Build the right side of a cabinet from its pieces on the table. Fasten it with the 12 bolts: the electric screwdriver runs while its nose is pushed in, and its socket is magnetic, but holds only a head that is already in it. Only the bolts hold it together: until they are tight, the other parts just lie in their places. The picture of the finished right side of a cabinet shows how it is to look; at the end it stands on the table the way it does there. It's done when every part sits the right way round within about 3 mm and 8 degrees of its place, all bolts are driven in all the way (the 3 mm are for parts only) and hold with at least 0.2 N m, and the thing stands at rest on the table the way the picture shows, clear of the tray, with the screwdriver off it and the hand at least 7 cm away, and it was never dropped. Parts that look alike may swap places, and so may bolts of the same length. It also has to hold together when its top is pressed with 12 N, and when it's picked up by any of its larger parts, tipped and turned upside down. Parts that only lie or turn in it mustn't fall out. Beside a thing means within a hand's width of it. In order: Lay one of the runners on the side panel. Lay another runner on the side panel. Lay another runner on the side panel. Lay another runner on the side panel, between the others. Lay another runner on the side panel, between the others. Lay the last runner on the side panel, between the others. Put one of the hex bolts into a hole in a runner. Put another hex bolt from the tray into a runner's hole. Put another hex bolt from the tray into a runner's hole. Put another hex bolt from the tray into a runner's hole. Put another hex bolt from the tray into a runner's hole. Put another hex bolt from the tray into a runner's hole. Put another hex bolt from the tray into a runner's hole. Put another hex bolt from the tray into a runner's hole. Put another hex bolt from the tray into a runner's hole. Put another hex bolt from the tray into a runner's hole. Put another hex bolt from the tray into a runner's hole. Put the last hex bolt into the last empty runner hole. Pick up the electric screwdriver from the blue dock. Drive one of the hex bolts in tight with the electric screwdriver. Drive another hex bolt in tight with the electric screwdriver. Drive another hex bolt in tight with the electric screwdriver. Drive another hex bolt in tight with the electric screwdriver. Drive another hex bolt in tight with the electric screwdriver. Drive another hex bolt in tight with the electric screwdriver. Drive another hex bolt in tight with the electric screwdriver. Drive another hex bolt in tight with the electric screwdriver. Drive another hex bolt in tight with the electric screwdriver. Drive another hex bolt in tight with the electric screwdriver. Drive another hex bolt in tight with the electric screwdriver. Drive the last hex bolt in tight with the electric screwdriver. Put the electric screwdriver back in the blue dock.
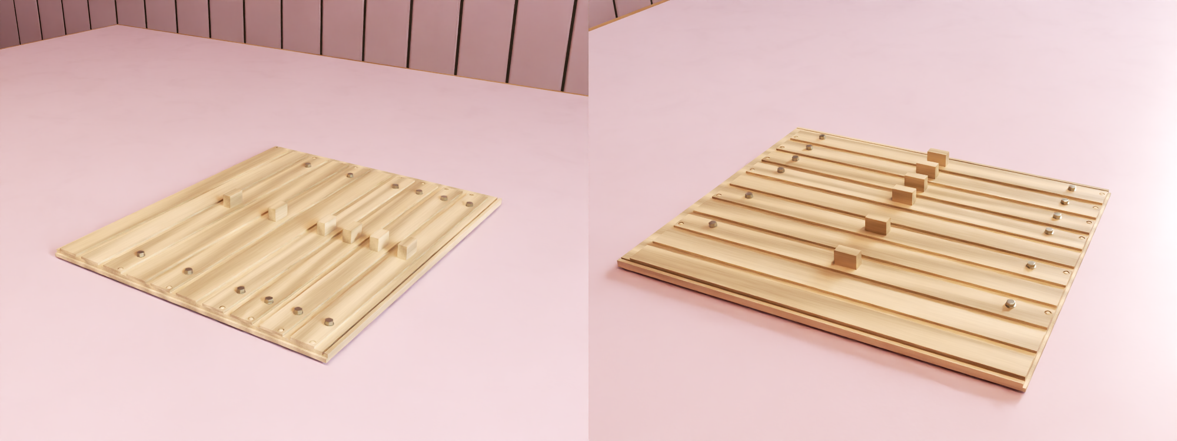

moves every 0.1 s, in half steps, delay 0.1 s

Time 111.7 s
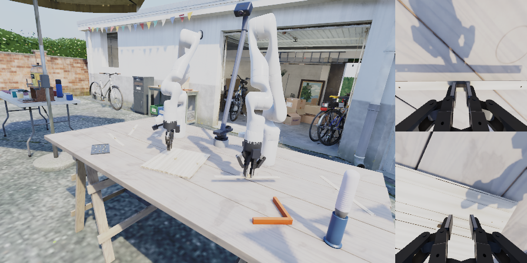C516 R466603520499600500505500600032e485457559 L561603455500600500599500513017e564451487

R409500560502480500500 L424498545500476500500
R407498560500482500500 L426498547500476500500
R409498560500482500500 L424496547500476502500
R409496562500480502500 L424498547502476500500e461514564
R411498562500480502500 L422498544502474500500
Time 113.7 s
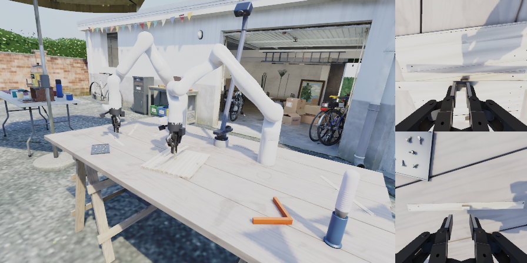C516 R372601578499600499440500580032e419458589 L474600505500600499544501590017e527479545

R495500503 L468500518502490502500
L484500507
hold
L500500498500500500500
hold
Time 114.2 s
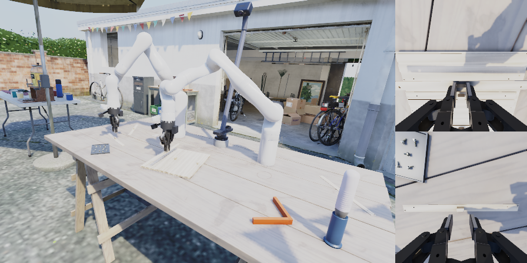C516 R370601580500600499439501580032e418459590 L466600509499600500536501593017e524483547

hold
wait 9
R500502500 L500502500
R500506500 L500506500
R500514500500498500500 L500514500
R502522500 L502524500
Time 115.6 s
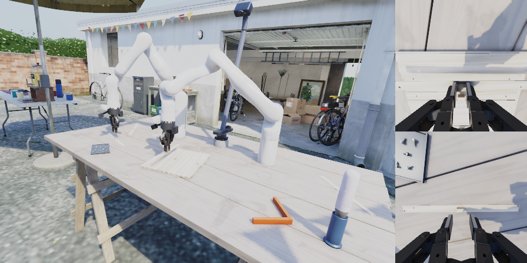C516 R370602579500600499439501580032e418459590 L466601509500600500536501593017e524483547

R502528498 L502530500502498498500
R500532498 L502530500
R500532500 L502526498
R500526502 L502518500
R500516500 L500510500
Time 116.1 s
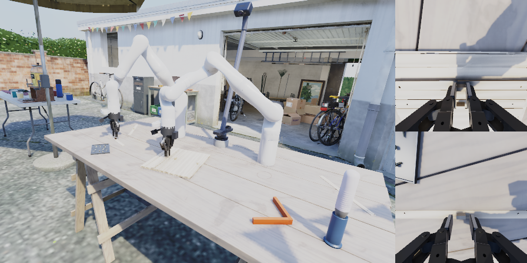C516 R370610579500600499439501579032e413463588 L467608509501600501535499594017e521487547

R500510500 L500506500
R500506500
hold
L500504500
R500498500500500500468
hold
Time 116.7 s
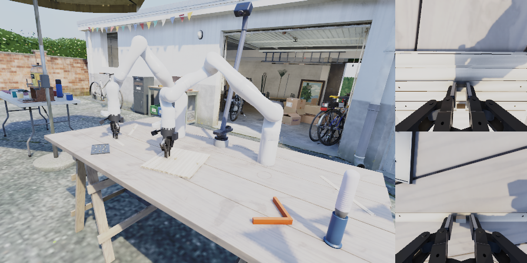C516 R370612579500600499439501579032e411464588 L467609509500600500535500594017e521487547

hold
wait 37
L500502500
L500498500
L500496500
L500494500
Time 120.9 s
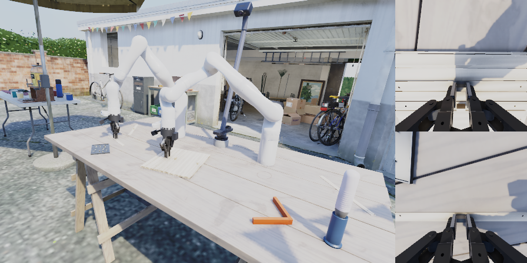C516 R370612579500600499439501579017e411464588 L467609509500600500535500594017e521487547

hold
hold
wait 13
L498500500
L498502500
L498504500
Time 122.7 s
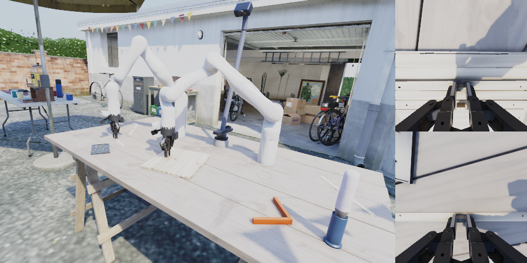C516 R370612579500600499439501579017e411464588 L467608509500600501535499594017e521487546

L500506500
L500506500
hold
L500506500
hold
L500506500500500500500
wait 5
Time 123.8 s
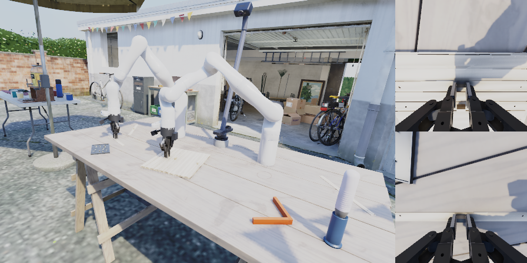C516 R370612579500600499439501579017e411464588 L467609509500600501536499593017e521488546

hold
L500502500
L500500500
L500496500
L500494500
L498494500
hold
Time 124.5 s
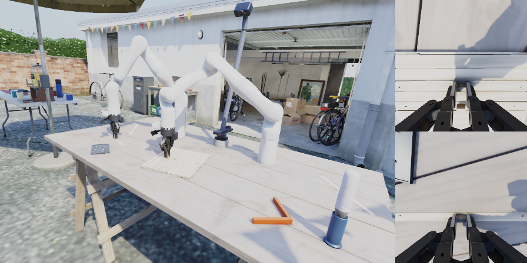C516 R370612579500600499439501579017e411464588 L467609509500600501535499594017e521487546

hold
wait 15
L500502500
L500504500
L500506500
L500506500
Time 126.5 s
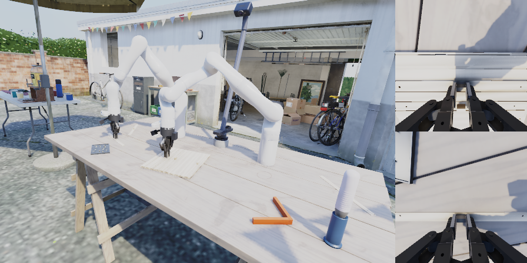C516 R370612579500600499439501579017e411464588 L466609509500600501536499593017e521487546

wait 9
L500504500
L500500500
L500498500
L500496498
hold
L500498500
hold
hold
hold
hold
hold
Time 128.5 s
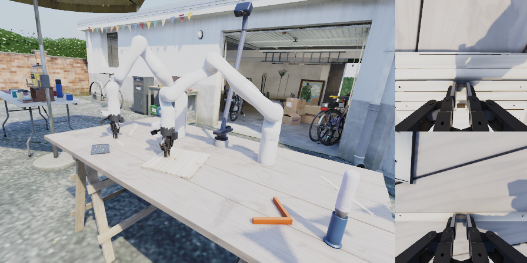C516 R370612579500600499439501579017e411464588 L466608509500600501535499593017e521487546

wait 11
L500502500
L500504500
hold
L500504500
L500504500
hold
hold
hold
hold
hold
hold
hold
L500504500
hold
L500500500
L500498500
L500496500
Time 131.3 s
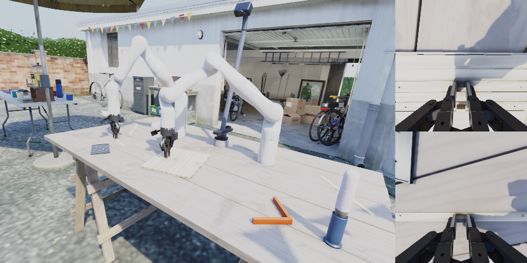C516 R370612579500600499439501579017e411464588 L467609509500600501536499593017e521488546

L500494500
hold
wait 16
L500502500
L500504500
L500506500
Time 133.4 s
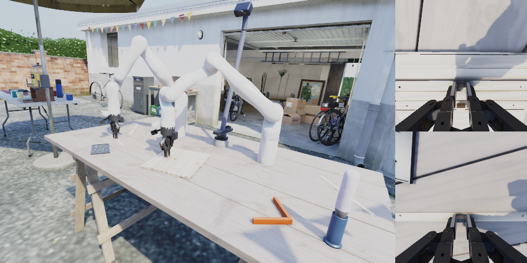C516 R370612579500600499439501579017e411464588 L466608509500600501536499593017e521487546

L500504500
L500504500e499506506
hold
hold
hold
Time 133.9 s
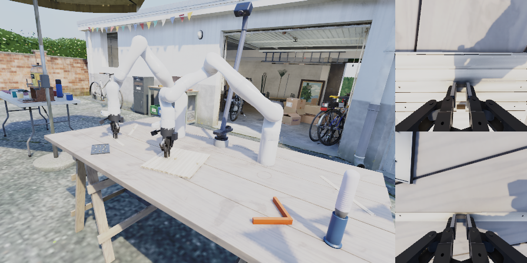C516 R370612579500600499439501579017e411464588 L467609509500600501536499593017e521488547

hold
hold
hold
hold
hold
hold
hold
hold
hold
hold
hold
hold
hold
hold
hold
hold
hold
hold
hold
hold
hold
hold
hold
hold
hold
hold
hold
hold
hold
hold
L500502500
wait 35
L500502500500500500515
R500498500
R500492498
R505482495500496500500
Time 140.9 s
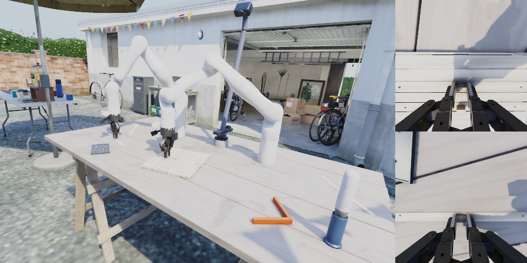C516 R370612579500600499439501579017e411464588 L467609509500600501536499593031e521488547

R514476488500492500500
R533476478502486500500 L500494500
R551480467502478500500 L500488500
R567484456500468500500 L505480495
R579492448500462500500 L513476486
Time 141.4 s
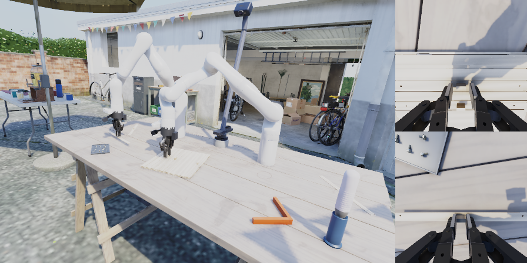C516 R379606574499600499429500570017e418459587 L467608509500600501536499593032e521488547

R586496443500460500500 L526474468500498500500
R589496442500460500500 L540478453
R587496439500460500500 L555488435500496500500
R587498439500460500500 L563494425500496500500
R587498441500460500500 L569498417500496500500
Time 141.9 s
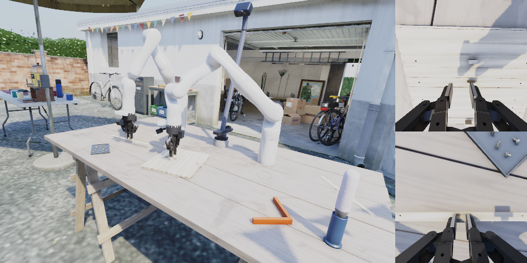C516 R402605558499600499408500540017e430455582 L477603497500600501534499594032e525480542

R586498443500460500500 L571500418500496500500e507476454
R586496443500458500500 L572500420500494500500
R586496443500458498500 L576498421
R587496441498460498500 L580496424498496500500
R587496439498460500500 L584498433498494500500
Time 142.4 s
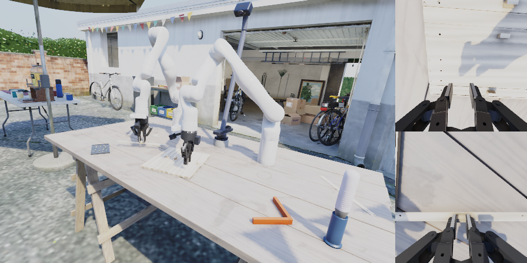C516 R426604544500600500400500503017e442453575 L497603476500600501530499595032e527473529

R587496439500460500500 L587498437
R587496441500460500500 L593498440500494500500
R588498444500460498500 L596498445500494498500
R588498444498458500500 L594498445498494498500e520482451
R587498441500458500500 L592498442498496500500
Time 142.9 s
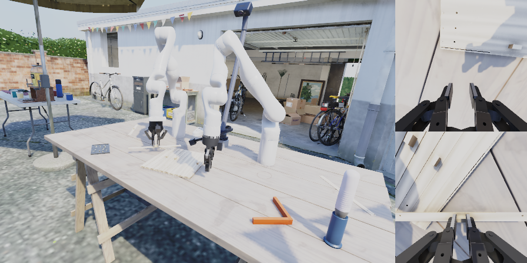C516 R449603528500600499406500466017e452453567 L522602461500600501526499597032e534466514

R587496441500460500500 L594498445500496500500
R587496439500460500500e541514467 L594498445500494500500
R586496443500460500500 L594498447498494498500
R587496441500460500500 L595498451498494498500
R587498441500460498500 L597498460500494500500
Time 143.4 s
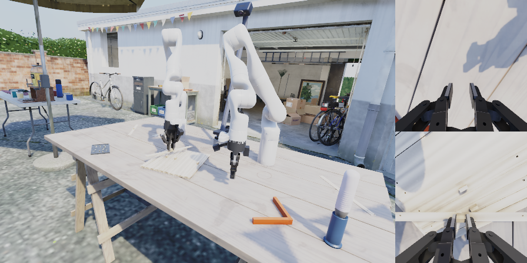C516 R473602513500600499425500434017e463457559 L547602447500600500521500598032e542461498

R587498441500458498500 L602500467e537490444
R587498441498460500500 L606498477500496500500
R580496446498462500500 L607498484498494498500
R568496454500468500500 L609498486498494498500
R550498463500476500500 L608498488500494500500
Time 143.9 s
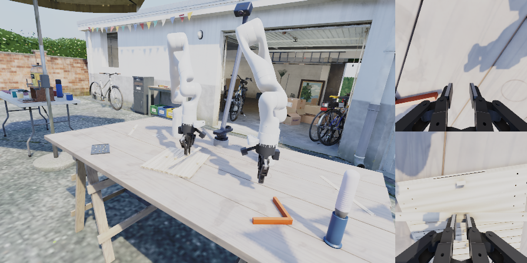C516 R496601499501600500454500411017e471463549 L575601441500600500517500599032e553458483

R535500476500484500500 L610500488500494500500
R519500487498492500500 L608500488
L610500486500496498500
L612498489500494498500
L611498495500494498500
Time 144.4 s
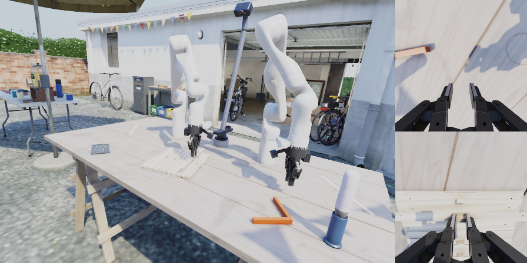C516 R503601495500600499463500407017e475466546 L604601438500600500512500599032e570456469

R500500500 L607500502498494500500
L606500510
L607498516500496500500
R500500500502498500500 L606498518500496498500
L606498522500494498500
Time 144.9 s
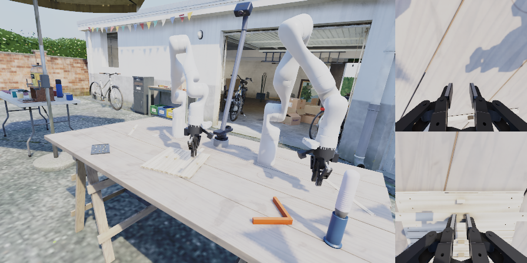C516 R503601495501600499463500407017e475466546 L633601441500600500508500600032e590457459

L606498522
L600498521500496500500e567512478
L588498519500496500500
L566498515
L545500511500498500500
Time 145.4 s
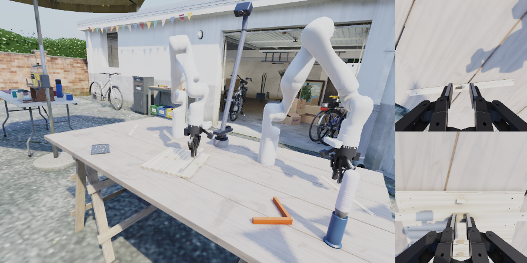C516 R503601495501600500464500407017e475466545 L659600447500600500504500600032e608459454

L523502506
L510500502500498498500
hold
hold
hold
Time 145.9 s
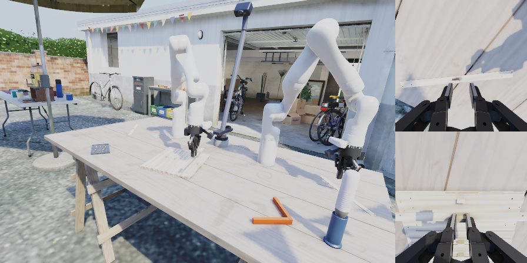C516 R503601495500600500464500407017e475466545 L663600448500600500503500600032e613460453

hold
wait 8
R500502500 L500502498
R500508500 L503508496500498500500
R500518500 L503516493500494500500
R498526500 L506524489500490500500
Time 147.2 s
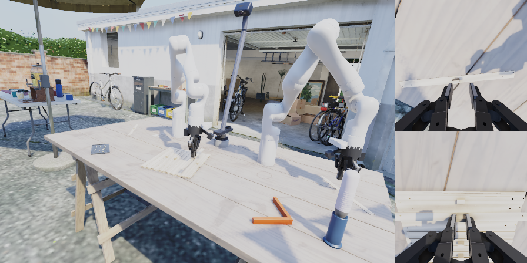C516 R503602495500600500464500407017e475467545 L663601448501600500502500600032e613461453

R498528500 L507530487500488500500
R500528502 L507532487500488500500
R500524502 L504530489500492500500
R500514500 L503524493498496500500
R500508498 L502518498498498500500
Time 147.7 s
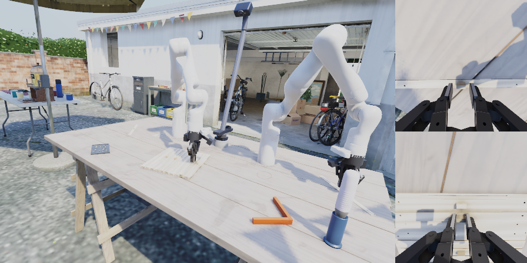C516 R502609495500600500464500407017e475470541 L665609444500600500493500600032e616467446

L502510500
R500504500 L498506500
hold
R500502500500500500500
L500500500500500500468
hold
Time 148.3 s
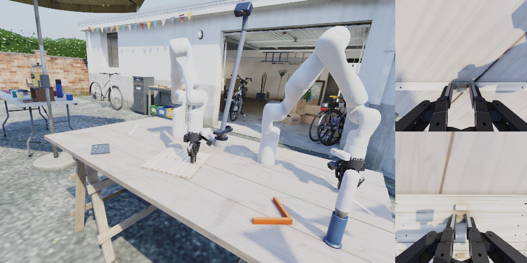C516 R502610495501600500464500407017e476471541 L665611444501600500493500600032e618468445

hold
hold
hold
hold
hold
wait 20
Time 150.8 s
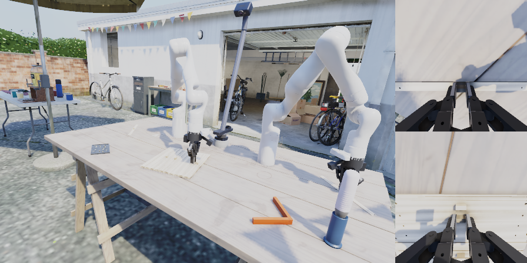C516 R502610495501600500464500407017e476471541 L665611444501600500493500600017e618468445

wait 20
R500502500500500500515 L500498500
L500492500
L496484501
L484478501
R500498500 L465476500500502500500
R500492500 L443478501500504500500
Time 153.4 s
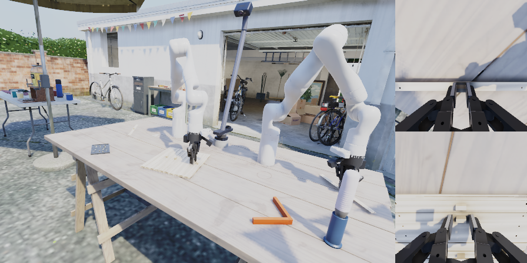C516 R502610495501600500464500407032e476471541 L664608444500600499493501600017e616466447

R498484502500502500500 L422484503502506500500
R491476506500506500500 L404492502502506500500
R477474516500512500500 L396496502500506500500
R458476531500520500500 L391498506500508500500
R439482543500528500500 L391496508500508500500e420484538
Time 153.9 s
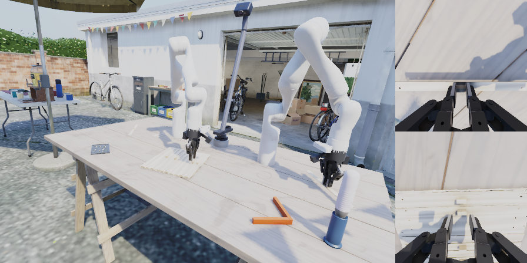C516 R500606496501600500460500408032e474468544 L642605444500600500497500600017e600459454

R424490555500534500500 L390498512500508500500
R417496562500540500500 L391498516500508500500
R414500565500542498500 L393496518500508500500
R414498565500542500500 L392496520500508500500
R415498569502542500500 L392498524500508500500
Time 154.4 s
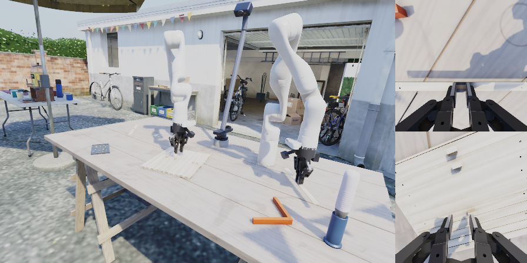C516 R480603510501600499433500426032e466459555 L613604447501600499505501600017e580455465

R419498572500542500500 L392496524500508502500
R422498577500542500500 L394496524500508502500
R426498579500544500500 L393496526500508502500
R426498578500544500500 L393496528500508500500
R426498578500542500500 L394494531500508500500
